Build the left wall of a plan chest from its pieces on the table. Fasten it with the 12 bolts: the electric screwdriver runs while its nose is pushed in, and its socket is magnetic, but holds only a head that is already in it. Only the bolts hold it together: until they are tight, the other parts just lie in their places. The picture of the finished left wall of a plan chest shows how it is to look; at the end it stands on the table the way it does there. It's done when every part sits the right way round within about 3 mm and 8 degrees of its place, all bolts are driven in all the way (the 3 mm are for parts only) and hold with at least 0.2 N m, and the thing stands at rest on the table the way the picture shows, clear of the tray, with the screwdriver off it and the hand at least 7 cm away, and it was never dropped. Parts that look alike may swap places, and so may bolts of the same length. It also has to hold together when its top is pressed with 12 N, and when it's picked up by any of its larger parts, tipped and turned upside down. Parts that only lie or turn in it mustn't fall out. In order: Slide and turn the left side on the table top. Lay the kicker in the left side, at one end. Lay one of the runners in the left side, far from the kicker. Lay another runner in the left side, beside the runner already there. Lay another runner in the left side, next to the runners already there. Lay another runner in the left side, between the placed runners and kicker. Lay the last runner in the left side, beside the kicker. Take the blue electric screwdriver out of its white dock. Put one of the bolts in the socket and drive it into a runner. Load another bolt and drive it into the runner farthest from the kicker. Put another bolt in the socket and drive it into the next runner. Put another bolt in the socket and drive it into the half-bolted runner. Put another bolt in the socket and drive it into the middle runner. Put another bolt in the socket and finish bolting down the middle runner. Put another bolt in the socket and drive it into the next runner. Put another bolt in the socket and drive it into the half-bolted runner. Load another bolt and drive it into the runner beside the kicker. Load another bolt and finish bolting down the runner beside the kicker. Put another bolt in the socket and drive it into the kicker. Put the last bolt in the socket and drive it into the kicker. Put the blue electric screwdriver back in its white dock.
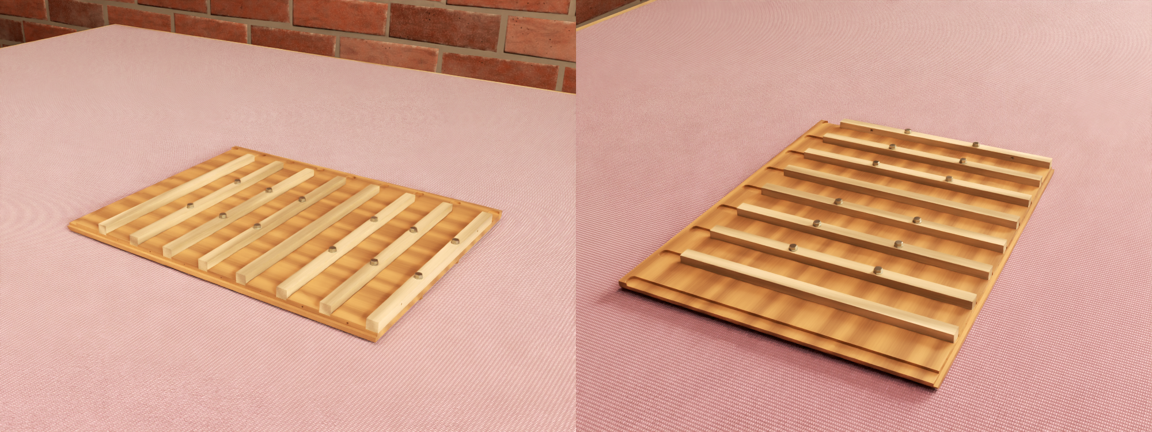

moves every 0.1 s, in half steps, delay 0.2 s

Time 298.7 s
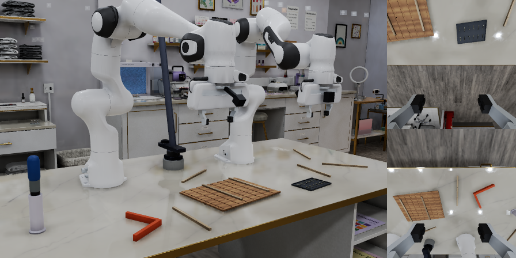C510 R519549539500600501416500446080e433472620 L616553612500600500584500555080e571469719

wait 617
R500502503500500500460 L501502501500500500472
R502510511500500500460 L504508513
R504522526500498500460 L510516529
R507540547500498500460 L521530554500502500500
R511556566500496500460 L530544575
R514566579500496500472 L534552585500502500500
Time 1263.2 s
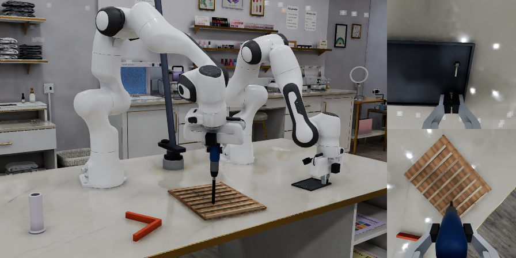C510 R519579574509594534596501472034e435471624 L640629649500600500574500567002e577490685

L500492500
L499482501e488490508
L489470497499496501500
L472462490500490503500
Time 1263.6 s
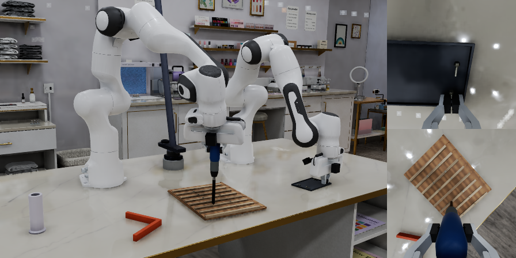C510 R519579574509594534596501472034e435471624 L640628649500600501574500567002e577490685

L447462480500482503500
L422466473498476504500
L404472468498470507500
L399476465497468508500
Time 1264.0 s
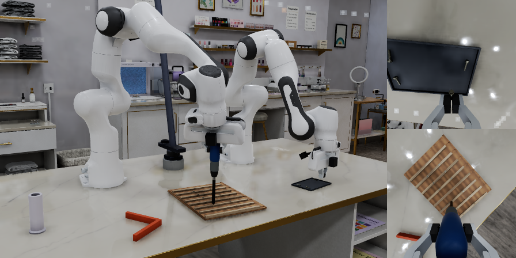C510 R519579574509594534596501472034e435471624 L636622648499600500570501571002e571485689

L394486463497468511500
L397490463495468512500e467488517
L400492463496468514500
L400494463496468514500
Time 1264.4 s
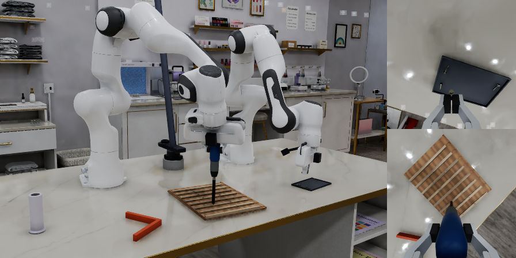C510 R519579574509594534596501472034e435471624 L613616640494600496550506587002e563479695

L397496463498468515500
L393494461496468517500
L396496462496468517500
L399500462498468518500
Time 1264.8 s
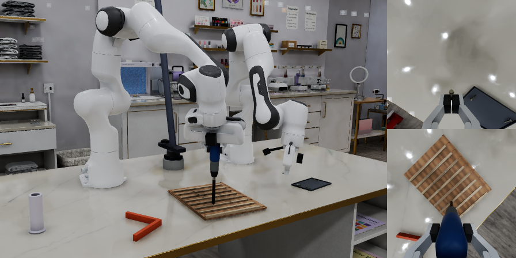C510 R519579574509594534596501472034e435471624 L594615634487599492529512595002e557478698

L400502463499470520500
L399500462499470520500e472508493
L397500463500470521500
L394500463499470523500
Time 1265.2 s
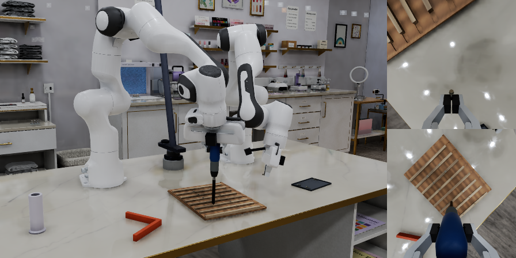C510 R519579574509594534596501472034e435471624 L570615625476596485501516599002e552478698

L396502464499470523500
L394504463500470524500
L399502462501470526500
L402500462501472526500e473520484
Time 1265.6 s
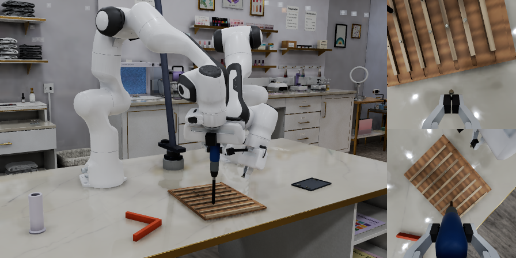C510 R519579574509594534596501472034e435471624 L548615617466591478476514596002e547480696

L406498461501474526500
L410500465503478524500
L425506468502484517500
L441516470501490510500
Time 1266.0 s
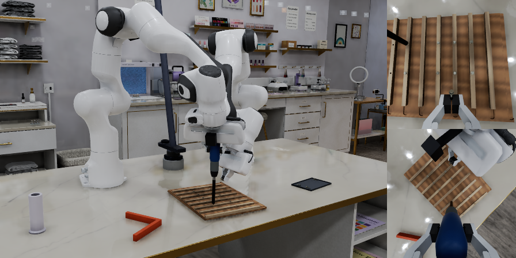C510 R519579574509594533596501472034e435471624 L529615610457586472456507590002e541484693

L460524474
L474526480
L488524489
L495520497
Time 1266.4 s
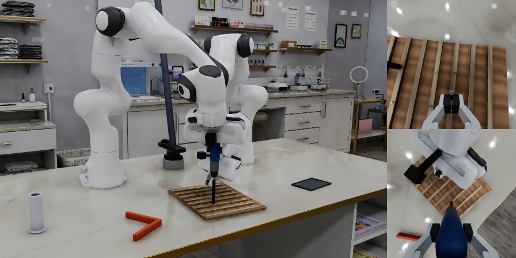C510 R519579574509594533596501472034e435471624 L513618603451581469446500584002e537489688

L499514499
L501510499
L503508500
L501506501
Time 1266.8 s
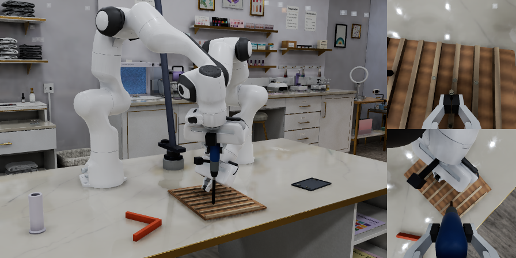C510 R519579574509594534596501472034e435471624 L511622601451581468446500584002e535493686

L500504503
hold
L501504501
hold
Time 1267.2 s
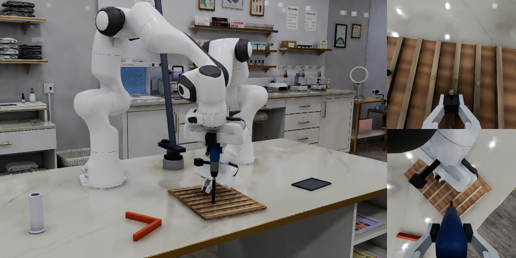C510 R519579574509594534596501472034e435471624 L511623602451581468446500584002e535493685

hold
L500502500
hold
hold
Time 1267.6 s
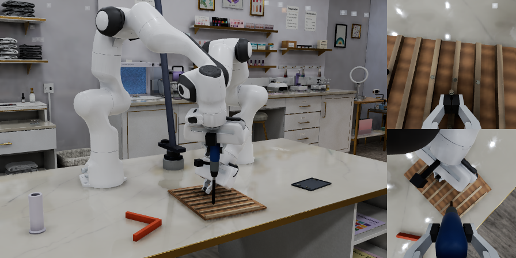C510 R519579574509594534596501472034e435471624 L512624602451581468446500584002e535494685

L500506500
hold
L500508500
hold
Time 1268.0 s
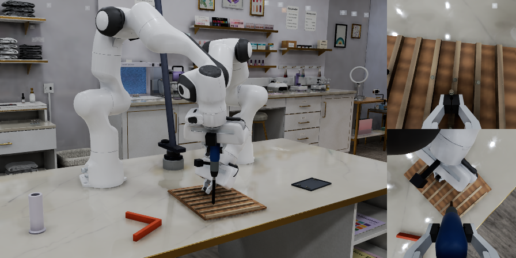C510 R519579574509594534596501472034e435471624 L512624602451581468446500584002e535494685

hold
hold
hold
hold
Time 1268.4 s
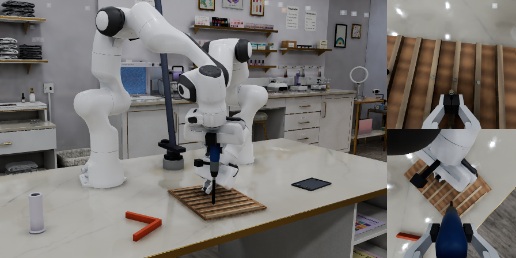C510 R519579574509594533596501472034e435471624 L512624602451581468446500584002e535494685

hold
hold
hold
hold
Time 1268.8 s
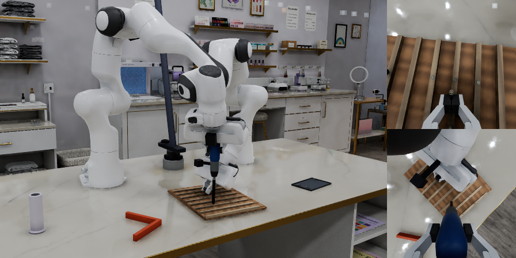C510 R519579574509594533596501472034e435471624 L512624602451581468446500584002e535494685

hold
hold
hold
hold
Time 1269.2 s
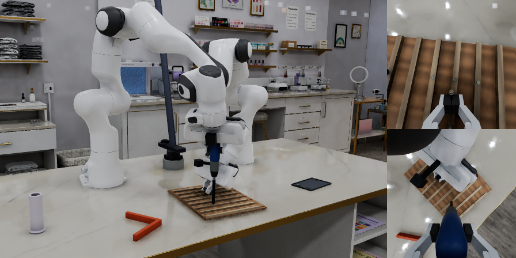C510 R519579574509594533596501472034e435471624 L512624602451581468446500584002e535494685

R499508501
R497510500
R499512499
R500512500
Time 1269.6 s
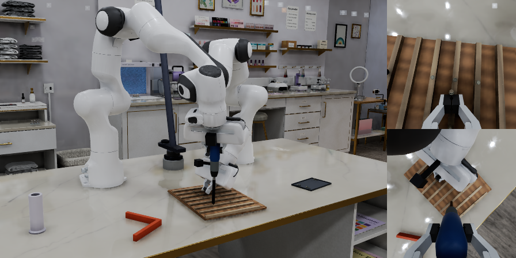C510 R519579574509594533596501472034e435471624 L512624602451581468446500584002e535494685

hold
hold
hold
hold
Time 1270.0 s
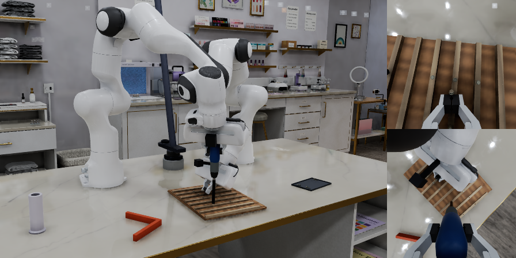C510 R519580574509594534596501472034e436471624 L512624602451581468446500584002e535494685

R499510501
hold
hold
hold
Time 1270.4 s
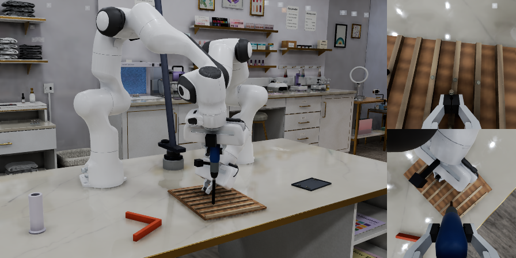C510 R519580574509594534596501472034e436471624 L512624602451581468446500584002e535494685

hold
hold
R499510501
hold
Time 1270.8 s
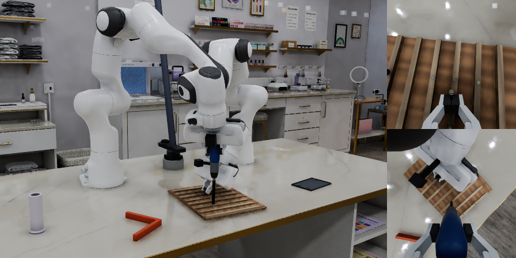C510 R519580574509594534596501472034e436471624 L512624602451581468446500584002e535494685

hold
R500510503
hold
hold
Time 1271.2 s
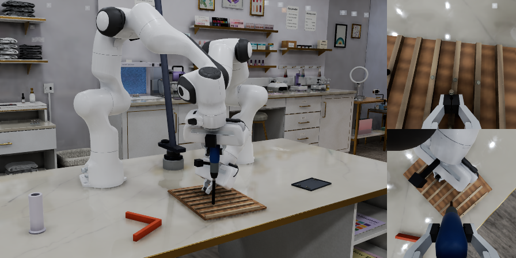C510 R519580574509594534596501472034e436471624 L512624602451581468446500584002e535494685

hold
hold
hold
hold
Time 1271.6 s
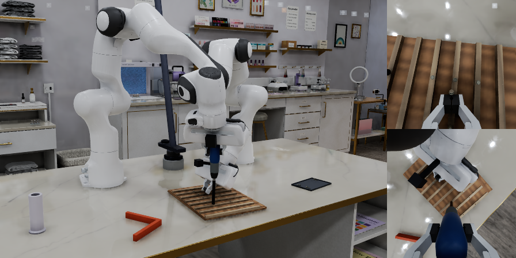C510 R519580574509594534596501472034e436471624 L512624602451581468446500584002e535494685

hold
hold
hold
hold
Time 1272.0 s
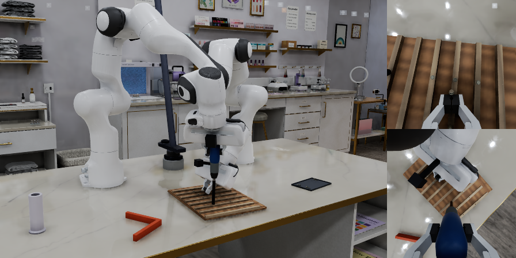C510 R519580574509594534596501472034e436471624 L512624602451581468446500584002e535494685

hold
hold
hold
hold
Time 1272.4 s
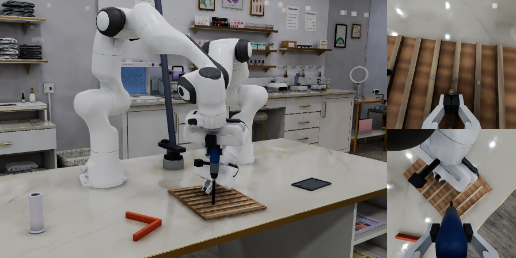C510 R519580574509594534596501472034e436471624 L512624602451581468446500584002e535494685

hold
hold
hold
hold
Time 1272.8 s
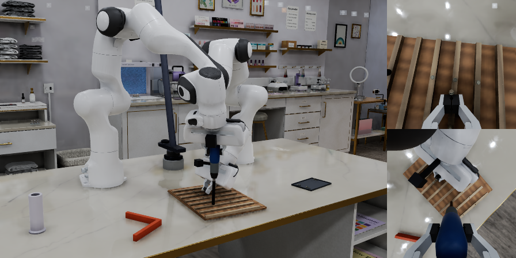C510 R519580574509594534596501472034e436471624 L512624602451581468446500584002e535494685

hold
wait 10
R500504500
R500500500
R500494500
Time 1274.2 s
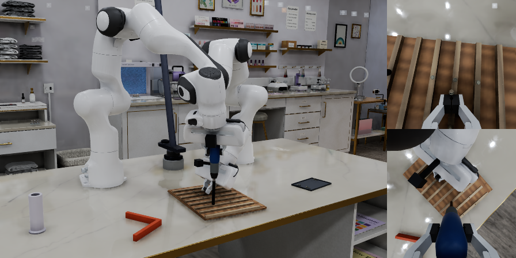C510 R519580574509594534596501472034e436471624 L512624602451581468446500584002e535494685

R499490501
R501484501
R501476501
R501478499 L501502501
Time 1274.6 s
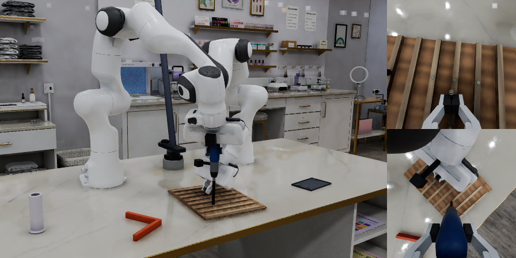C510 R519579574509594533596500472034e435471624 L512624602451581468446500584002e535494685

R500484500 L501496501
R500492500 L505482506
R500494500 L511468509e505476520
R499492501 L526460514499502501500
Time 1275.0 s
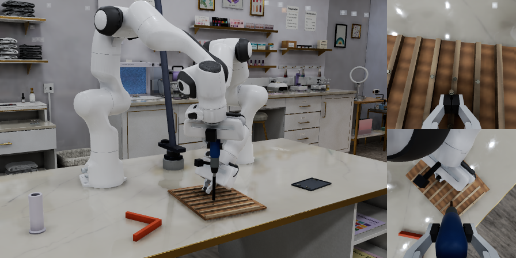C510 R519575575509594533596500472034e434470625 L512624602451581468446500584002e535494685

R500484503 L539460519498504504500
R505470512500500497500 L561462518497510508500
R509456522500500494500 L577468511494518514500
R518442541502500487500 L595474504490524525500
